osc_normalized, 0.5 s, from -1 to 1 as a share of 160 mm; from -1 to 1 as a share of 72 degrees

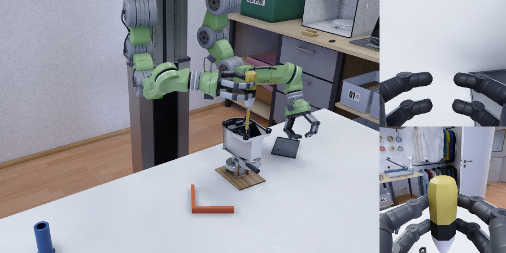R 608 -116 1134, 64 76 -7, 76 -64 0, 26, tips 18 -21 145, 18 21 145, -18 21 146, -18 -21 145. L 579 217 844, 53 -12 -84, -79 -42 -44, 23, tips 18 20 131, 18 -20 131, -18 -20 130, -18 20 131. Base. Camera 1478 -949 1597, -73 51 -45, 57 82 1

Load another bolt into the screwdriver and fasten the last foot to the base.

[0.000, 0.000, 0.000, 0.000, 0.000, 0.000, 0.82, 0.000, -0.002, 0.010, 0.000, 0.000, 0.000, 0.000, 0.000, 0.000, 0.000, 0.000, 0.000, -0.269, 0.087, -0.106, -0.093, 0.202, 0.398, 0.62, 0.000, 0.000, 0.000, 0.000, 0.000, 0.000, 0.000, 0.000, 0.000, 0.000, 0.000, 0.000, 0.000, 0.000, 0.000]
